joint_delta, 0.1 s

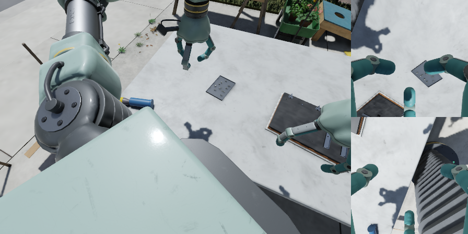R joints 87 20 -71 116 -137 138 31, 401 -48 1020, 0 0 -100, -98 -22 0, 100, tips 0 -58 147, 50 29 147, -50 29 147. L joints 106 70 -91 122 -121 122 101, 382 347 1030, 0 0 -100, 0 100 0, 44, tips 0 30 133, 26 -15 132, -26 -15 133. Torso joints 354. Base. Head 50 59. Camera 71 51 1373, 33 40 -85, 77 -64 0

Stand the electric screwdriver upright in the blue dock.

R499505500501501499497501t500500500i500500500m500500500 L500494501499501500504499t500500500i500500500m500500500 B480548529
